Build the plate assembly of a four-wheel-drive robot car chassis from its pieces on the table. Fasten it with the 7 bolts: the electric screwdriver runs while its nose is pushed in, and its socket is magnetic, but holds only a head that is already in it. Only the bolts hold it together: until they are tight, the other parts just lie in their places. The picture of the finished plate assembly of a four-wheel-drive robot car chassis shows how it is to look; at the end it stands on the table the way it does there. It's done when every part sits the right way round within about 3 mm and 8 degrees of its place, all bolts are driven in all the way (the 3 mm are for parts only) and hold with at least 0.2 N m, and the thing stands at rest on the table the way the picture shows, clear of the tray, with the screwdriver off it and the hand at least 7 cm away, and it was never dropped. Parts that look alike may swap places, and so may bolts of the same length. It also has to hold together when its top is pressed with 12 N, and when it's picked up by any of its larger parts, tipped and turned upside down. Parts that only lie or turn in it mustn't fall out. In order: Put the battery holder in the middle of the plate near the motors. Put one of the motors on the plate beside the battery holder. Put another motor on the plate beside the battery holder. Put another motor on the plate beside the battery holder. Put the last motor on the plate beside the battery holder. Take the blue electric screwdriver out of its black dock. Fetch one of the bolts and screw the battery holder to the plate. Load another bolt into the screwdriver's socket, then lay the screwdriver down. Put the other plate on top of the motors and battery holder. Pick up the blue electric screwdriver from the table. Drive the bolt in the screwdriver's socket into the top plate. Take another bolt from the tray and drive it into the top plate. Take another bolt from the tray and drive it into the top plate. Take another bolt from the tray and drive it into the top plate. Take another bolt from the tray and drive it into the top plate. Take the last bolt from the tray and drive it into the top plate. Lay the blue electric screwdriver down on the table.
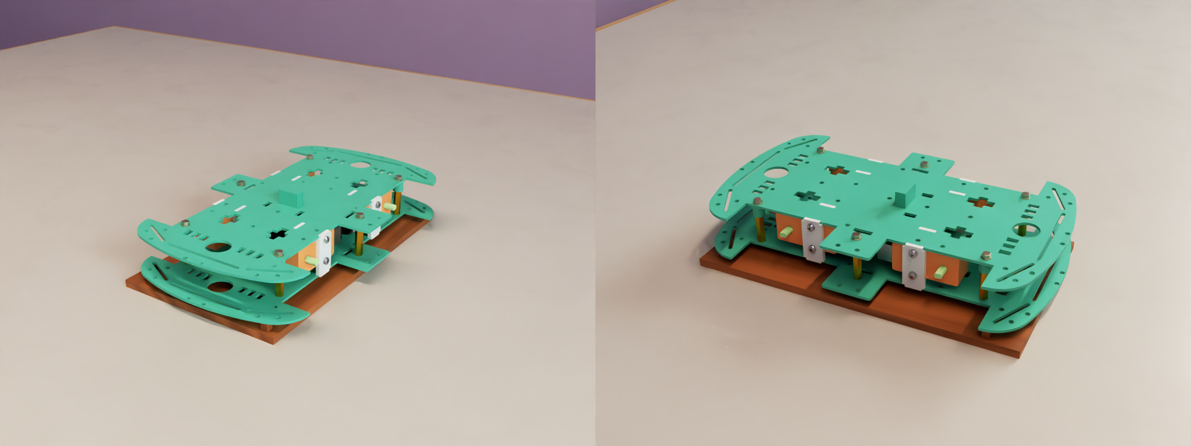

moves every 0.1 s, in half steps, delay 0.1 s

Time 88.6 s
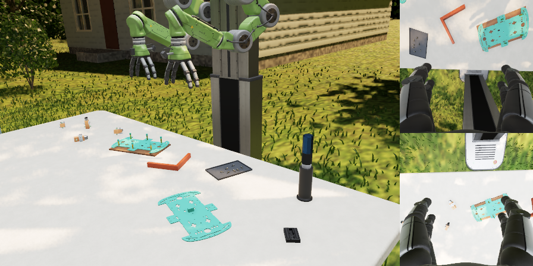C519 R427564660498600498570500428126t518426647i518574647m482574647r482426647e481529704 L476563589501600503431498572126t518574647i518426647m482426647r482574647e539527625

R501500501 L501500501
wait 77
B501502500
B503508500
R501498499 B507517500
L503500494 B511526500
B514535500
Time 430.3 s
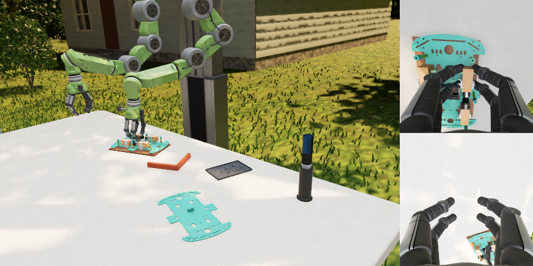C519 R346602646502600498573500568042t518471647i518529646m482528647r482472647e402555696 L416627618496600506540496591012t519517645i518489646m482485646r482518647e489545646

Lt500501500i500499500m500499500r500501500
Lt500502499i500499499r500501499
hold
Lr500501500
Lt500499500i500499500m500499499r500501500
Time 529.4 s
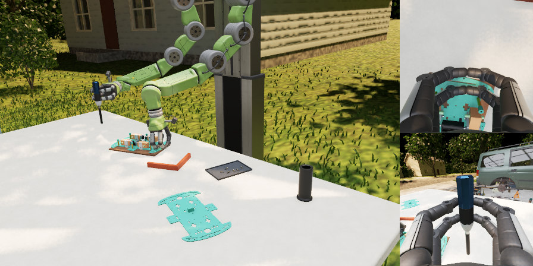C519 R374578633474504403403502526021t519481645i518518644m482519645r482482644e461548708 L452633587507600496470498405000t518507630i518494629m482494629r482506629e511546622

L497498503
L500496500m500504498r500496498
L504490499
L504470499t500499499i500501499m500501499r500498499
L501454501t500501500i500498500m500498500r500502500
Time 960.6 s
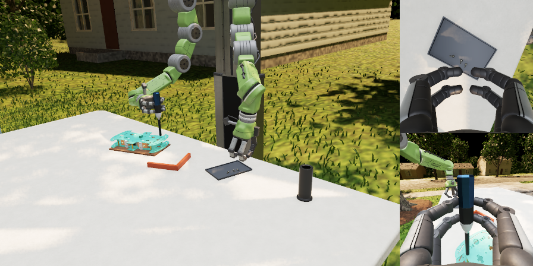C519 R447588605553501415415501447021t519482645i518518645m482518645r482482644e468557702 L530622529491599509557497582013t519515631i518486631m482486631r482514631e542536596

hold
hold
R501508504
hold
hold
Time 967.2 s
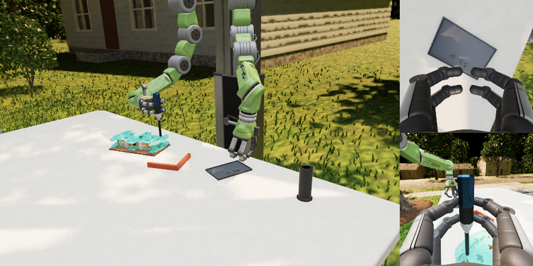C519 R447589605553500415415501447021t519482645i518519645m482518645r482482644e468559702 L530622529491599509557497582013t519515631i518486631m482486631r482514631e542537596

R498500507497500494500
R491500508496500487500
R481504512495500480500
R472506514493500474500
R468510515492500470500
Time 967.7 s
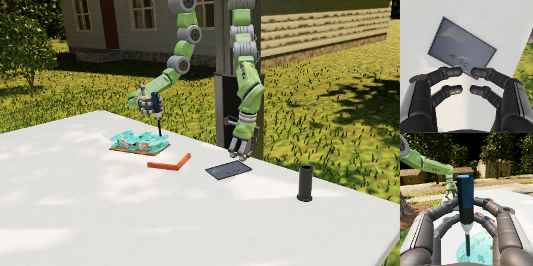C519 R444588606553495415415507447021t518482645i518518645m482519645r482482644e466559701 L530622529491599509557497582013t519515631i518486631m482486631r482514631e542537596

R467514514492500470500
R467516514492500470500
R468514513492500470500
R474508513493500474500
R483500510495500483500e461486478
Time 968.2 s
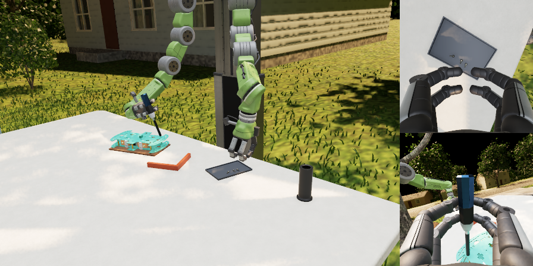C519 R435590609548475416419524446021t518482645i518518645m482519645r482482644e454558694 L530622529491599509557497582013t519515631i518486631m482486631r482514631e542537596

R494482505499500496500
R501466504501500504500
R497460511505504512500
R483460520506510516500
R460468536509518516500
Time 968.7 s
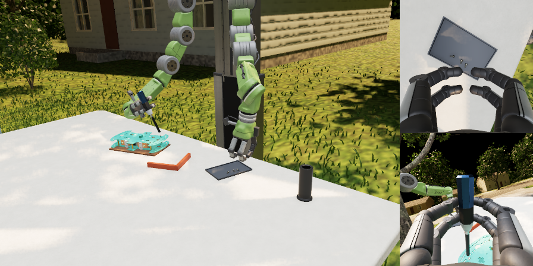C519 R432586610547473416420526447021t518481645i518518645m482519645r482482644e455557696 L530622529491599510557497582013t519515631i518486631m482486631r482514631e542537596

R438476551508526515500
R425484560509530513500
R422490563509532513500
R419492565509534516500
R419492565509534516500
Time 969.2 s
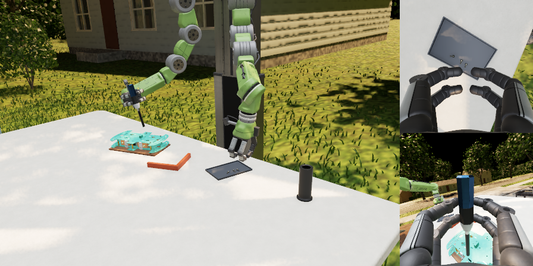C519 R417581622530486406407518468021t518482645i518518645m482519645r482482644e464558705 L530622529491599509557497582013t519515631i518486631m482486631r482514631e542537596

R420490564511534515500
R419490563511534515500
R423490561509532513500
R431492558508530512500
R448494544507524510500
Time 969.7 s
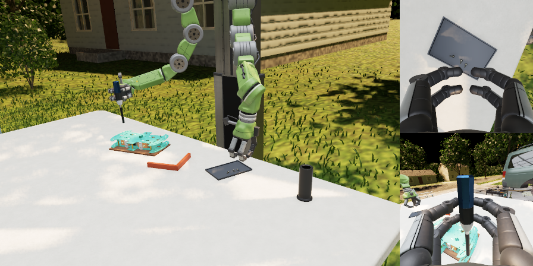C519 R396579638503497400400507497021t518482645i518518645m482519645r482482644e467557709 L530622529491599509557497582013t519515631i518486631m482486631r482514631e542537596

R465496529504516507500
R484498515501508504500
hold
hold
R501498501
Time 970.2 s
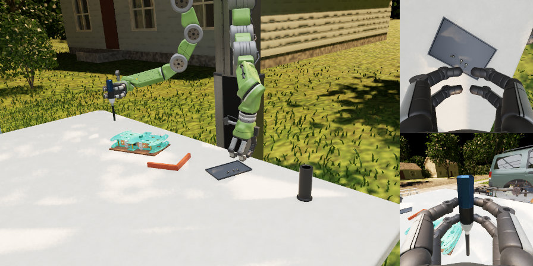C519 R387578644490501400400501510021t518482645i518518645m482519645r482482644e467557709 L530622529491599509557497582013t519515631i518486631m482486631r482514631e542537596

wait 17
Ri500465480
hold
hold
hold
hold
hold
hold
hold
hold
hold
hold
hold
hold
hold
Rm499465481
Ri499465480m499465481
Ri499465480m499465481
Ri499465480m499465481
Ri499465480m499465481
Ri499465480m499465481
Ri499465480m499465481
Ri499465480m499465481r499536481 L500498500
Ri499465480m499465481r499536481
Ri499465480m499465481
Ri499465480m499465481r499536480 L500498503
Ri499465480m499465481r499536480 L500498503499498499500
Ri499465480m499465481r499536480
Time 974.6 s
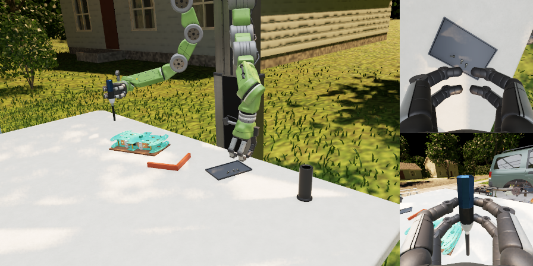C519 R387578644490501400400501510021t518481645i518518645m482519645r482482645e467557709 L530622529491599509557497582013t519515631i518486631m482486631r482514631e542537596

Ri499465480m499465481r499536480
Ri499465480m499465481r499536480
Ri499465480m499465481r499536480
Ri499465480m499465481r499536480
Ri499465480m499465481r499536480
Ri499465480m499465481r499536480
Ri499465480m499465481r499536480
Ri499465480m499465481r499536480
Ri499465480m499465481r499536480
Ri499465480m499465481r499536480
Ri499465480m499465481r499536480
Ri499465480m499465481r499536480
Ri499465480m499465481r499536480
Rt501525488i499465480m499465481r499536480
Ri499465480m499465481r499536480
Ri499465480m499465481r499536480
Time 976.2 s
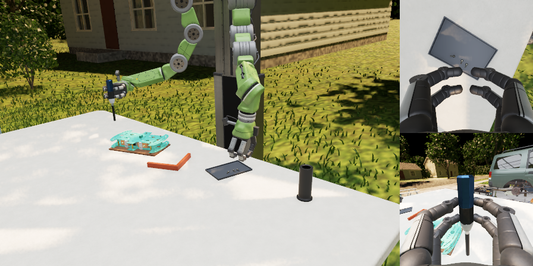C519 R387578644490501400400501510021t519482645i518518645m482518645r482482645e467557709 L530622529492599509557497582013t519515631i518486631m482486631r482514631e542537596

Ri499465480m499465481r499536480
Ri499465480m499465481r499536480
Ri499465480m499465481r499536480
Ri499465480m499465481r499536480
Ri499465480m499465481r499536480
Ri499465480m499465481r499536480
Ri499465480m499465481r499536480
Ri499465480m499465481r499536480
Ri499465480m499465481r499536480
Ri499465480m499465481r499536480
Ri499465480m499465481r499536480
Ri499465480m499465481r499536480
Ri499465480m499465481r499536480
Ri499465480m499465481r499536480
Ri499465480m499465481r499536480
Ri499465480m499465481r499536480
Ri499465480m499465481r499536480
Rt499525488i499465480m499465481r499536480
Ri499465480m499465481r499536480
Ri499465480m499465481r499536480
Ri499465480m499465481r499536480
Ri499465480m499465481r499536480
Ri499465480m499465481r499536480
Ri499465480m499465481r499536480
Ri499465480m499465481r499536480 L501498501500500503500
Ri499465480m499465481r499536480
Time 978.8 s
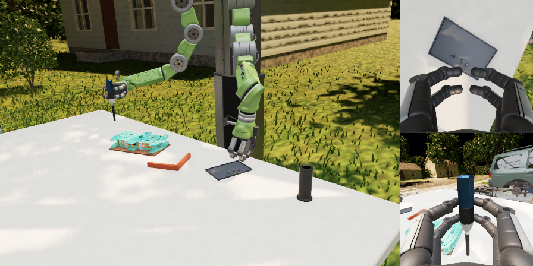C519 R387578644490501400400501510021t518482645i518518645m482519645r482482645e467557709 L530622529492599509557497582013t519515631i518486631m482486631r482514631e542537596

Ri499465480m499465481r499536480
Ri499465480m499465481r499536480
Ri499465480m499465481r499536480
Ri499465480m499465481r499536480
Ri499465480m499465481r499536480
Ri499465480m499465481r499536480
Ri499465480m499465481r499536480
Ri499465480m499465481r499536480
Ri499465480m499465481r499536480
Ri499465480m499465481r499536480
Ri499465481m499465481r499536480
Ri499465481m499465481r499536480
Ri499465480m499465481r499536480
Ri499465480m499465481r499536480
Ri499465480m499465481r499536480
Ri499465481m499465481r499536480
Ri499465481m499465481r499536480
Rt501525487i499465480m499465481r499536480
Ri499465480m499465481r499536480
Ri499465481m499465481r499536480
Ri499465481m499465481r499536480
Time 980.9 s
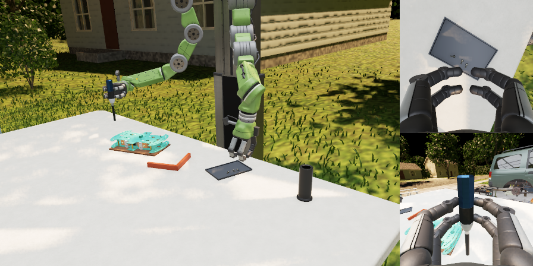C519 R387578644490501400400501510021t519482645i518518645m482518645r482482645e467557709 L530622529490599509557498582013t519515631i518486631m482486631r482514631e542537596

Ri499465481m499465481r499536480
Ri499465481m499465481r499536480
Ri499465481m499465481r499536480
Ri499465481m499465481r499536480
Ri499465481m499465481r499536480
Ri499465481m499465481r499536480
Ri499465481m499465481r499536480
Ri499465481m499465481r499536480
Ri499465481m499465481r499536480
Rm499465481r499536480
Rm499465481r499536480
Rm499465481r499536480
Rt499524488m499465481r499536480
Rm499465481r499536480
Rm499465481r499536480
Rm499465481r499536480 L498504504
Ri499465481m499465481r499536480 L493512507
Ri499465481m499465481r499536480 L487524512
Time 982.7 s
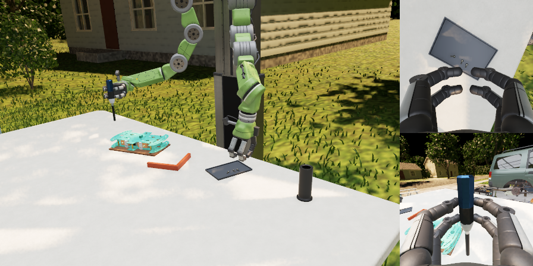C519 R387578644490501400400501510021t518482645i518518645m482519645r482482645e467557709 L530623529490599509557498582013t519515631i518486631m482486631r482514631e542537596

Ri499465481m499465481r499536480 L479534516
Ri499465481m499465481r499536480 L478540517501502499500
Ri499465481m499465481r499536480 L479540516
Ri499465481m499465481r499536480 L487536512
Ri499465481m499465481r499536480 L494528508
